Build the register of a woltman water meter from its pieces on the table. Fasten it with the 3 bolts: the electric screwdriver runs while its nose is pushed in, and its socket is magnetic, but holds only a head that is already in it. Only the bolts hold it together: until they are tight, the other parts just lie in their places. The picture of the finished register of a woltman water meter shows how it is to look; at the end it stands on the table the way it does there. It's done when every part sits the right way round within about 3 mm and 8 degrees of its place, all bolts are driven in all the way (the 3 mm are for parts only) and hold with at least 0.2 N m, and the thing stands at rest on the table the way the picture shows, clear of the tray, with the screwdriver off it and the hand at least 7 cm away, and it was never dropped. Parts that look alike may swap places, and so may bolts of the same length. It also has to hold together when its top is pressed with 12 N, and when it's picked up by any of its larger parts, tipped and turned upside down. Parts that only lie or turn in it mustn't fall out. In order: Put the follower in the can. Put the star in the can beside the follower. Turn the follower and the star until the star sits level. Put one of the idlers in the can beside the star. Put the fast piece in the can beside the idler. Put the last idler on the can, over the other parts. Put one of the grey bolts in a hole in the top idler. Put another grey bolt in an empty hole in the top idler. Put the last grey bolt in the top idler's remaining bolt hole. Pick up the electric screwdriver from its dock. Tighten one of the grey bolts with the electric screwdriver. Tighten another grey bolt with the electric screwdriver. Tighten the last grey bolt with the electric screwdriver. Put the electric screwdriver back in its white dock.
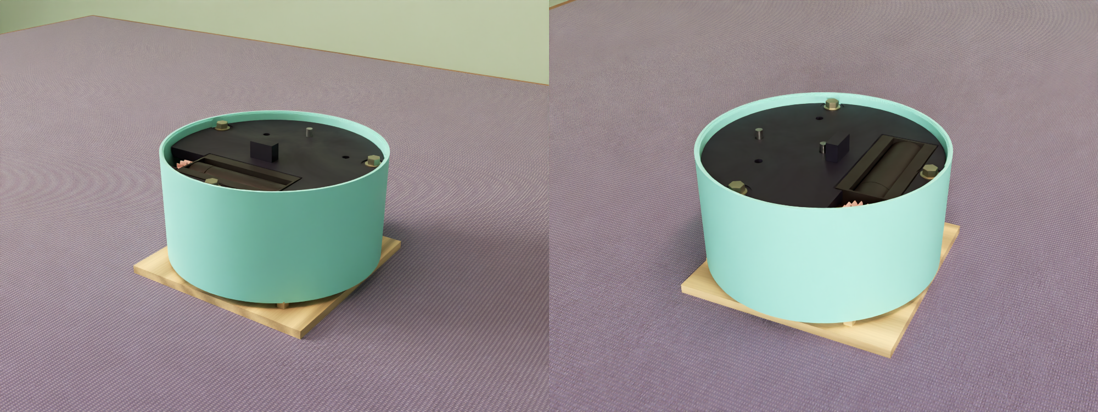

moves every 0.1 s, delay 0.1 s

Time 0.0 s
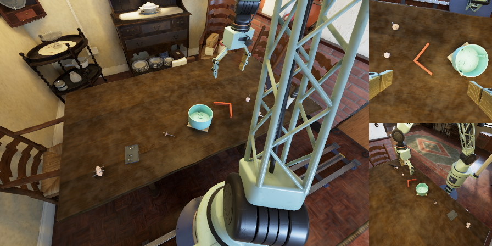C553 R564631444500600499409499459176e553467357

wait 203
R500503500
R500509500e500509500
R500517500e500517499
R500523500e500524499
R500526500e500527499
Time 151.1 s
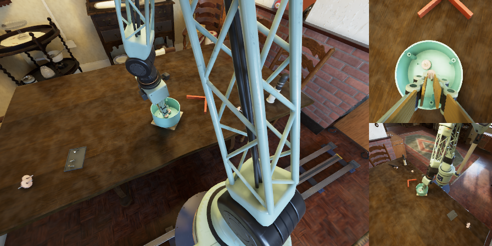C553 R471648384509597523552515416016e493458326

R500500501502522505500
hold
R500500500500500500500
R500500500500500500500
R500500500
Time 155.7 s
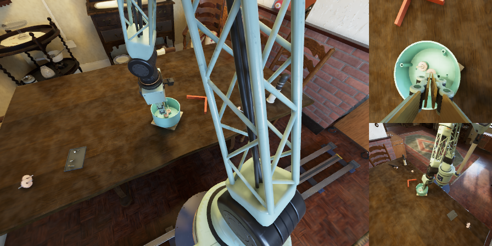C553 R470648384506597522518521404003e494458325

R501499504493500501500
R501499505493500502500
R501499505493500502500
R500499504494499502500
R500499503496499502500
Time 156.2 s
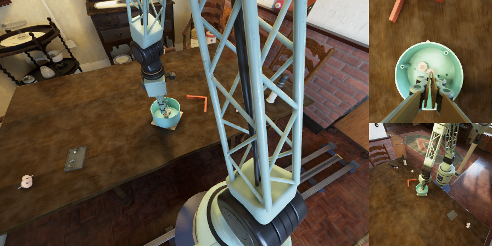C553 R470648385504600508518508402003e497459330

R501500502497502502500
R501501502498506502500
R501501502498507501500
R501500502498505501500
R501499502497500501500
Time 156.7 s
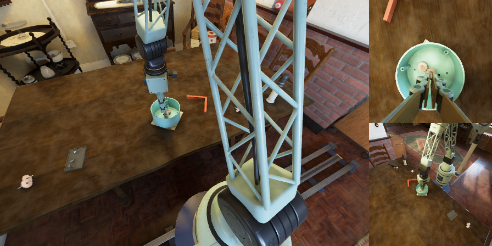C553 R471648386501600503512503401003e499460333

R501500501498496501500
R501500501499496501500
hold
R500500501499500500500
hold
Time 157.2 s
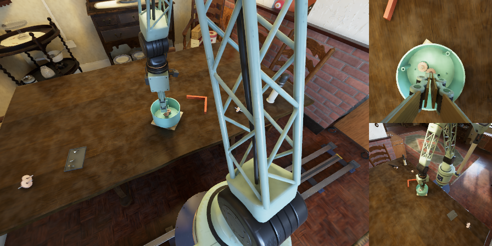C553 R471648387499600500515500401003e501460335

hold
hold
hold
hold
hold
hold
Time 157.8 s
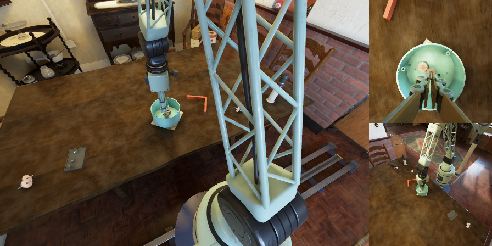C553 R471648387500600499514500401003e501460335

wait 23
R500500499501500499500
R500500498503499499500
R500500497505499498500
R500500498506499497500
R499500497506492497500
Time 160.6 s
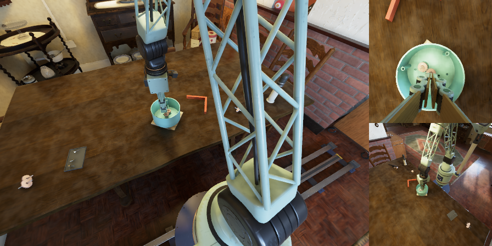C553 R471648386501600505515505401003e500460333

R499500495505475495500
R499500494504461493500
R500501496502458493500
R501500498499460494500
R502501499498461494500
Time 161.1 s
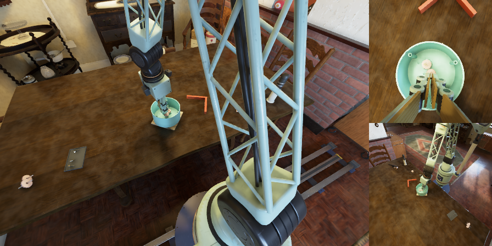C553 R471648385505599514566507426003e497458329

R502501499498461494500
R503501500497471497500
R502500502495486500500
R502499503495495501500
R501500502495497501500
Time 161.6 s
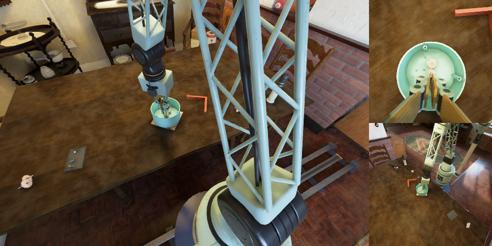C553 R472648385504599510594500467003e498458330

R500500502497500502500
R500500502497505502500
R500499502498507502500
R501500503497506501500
R501500502498502501500
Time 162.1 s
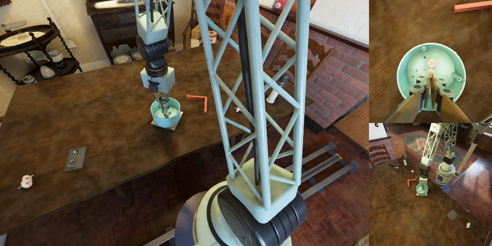C553 R472648386502600503592500462003e500459333

R502501502498498501500
R502500501499496501500
hold
hold
R500500500500500500500
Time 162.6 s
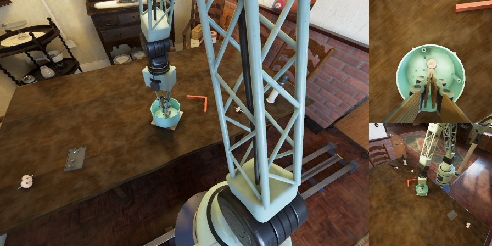C553 R473648386500600501593500464003e501460335

hold
hold
hold
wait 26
R500500498503500499500
R499500495507500497500
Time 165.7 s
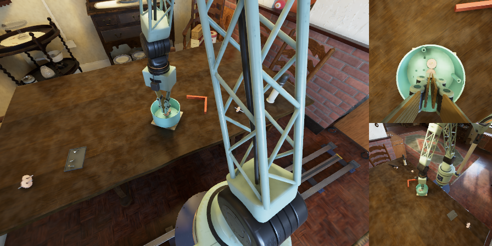C553 R473648386500600501593500464003e501460335

R499500494510500496500
R498501495509500496500
R497501496506500497500
R498501497503500498514
R499500499501500499510
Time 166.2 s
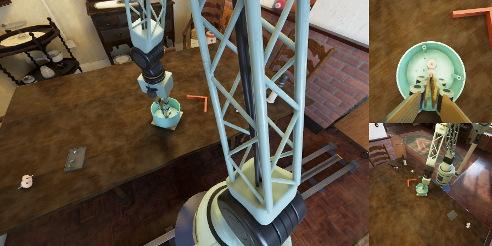C553 R472648384505599515593501464003e497458328

hold
hold
hold
R501500502499500500500
R502499506497500501500
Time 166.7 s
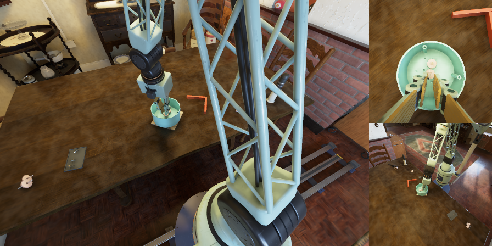C553 R472648384506599516593500464016e497458328

R504499511495499502500
R505499515493498502500
R505499516492498503500
R505500515492499503500
R505500511495499502500
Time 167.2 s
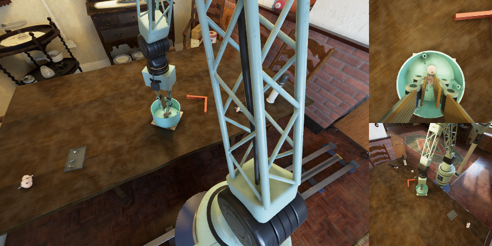C553 R474647390503600506594500466016e501460334

R502501507497499501484
R501500502
hold
hold
hold
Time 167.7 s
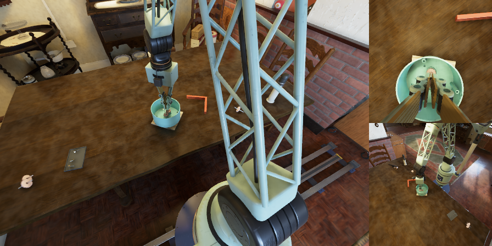C553 R475647393500600500595500467003e503461338

hold
hold
R500500501500505500500
R500500501500513500500
R499500501500523500500
R499500501500531501500
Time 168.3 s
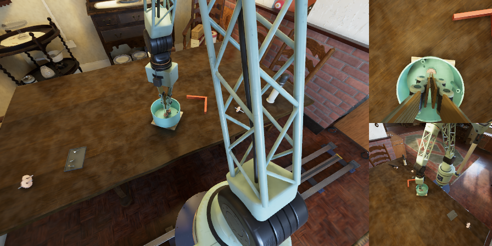C553 R475648393500600500591500459003e503461338

R498500502500536501500
R498500502500538500500
R498501502500538500500
R499501502500535500500
R500501502500528501500
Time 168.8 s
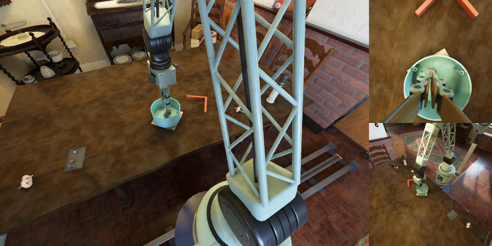C553 R474648394500600500553500415003e502462339

R500501501500520500500
R500501500500511500500
R500501500500504500514
R501501500500501500510
hold
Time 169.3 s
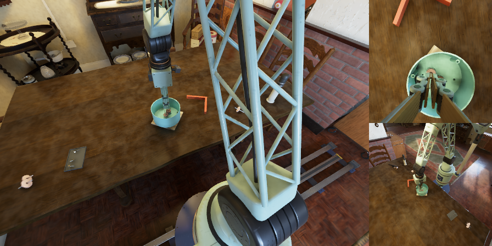C553 R474648394500600500516500401003e502462339

hold
R500500500500499500500
R500500500500495500500
R500500499500489500500
R500500499500481500500
